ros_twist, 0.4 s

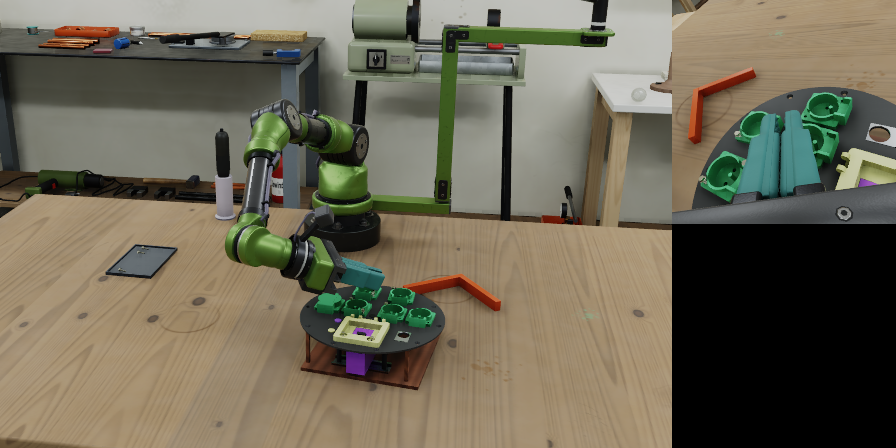R 482 119 890, -39 84 -38, 92 39 -9, 5. Camera 1726 242 1466, -92 -14 -36, -15 99 1

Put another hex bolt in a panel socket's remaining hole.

twist: {linear: {x: 0.035, y: 0.094, z: -0.047}, angular: {x: 0.13, y: -0.14, z: 0.08}}
gripper: {position: 0.014}
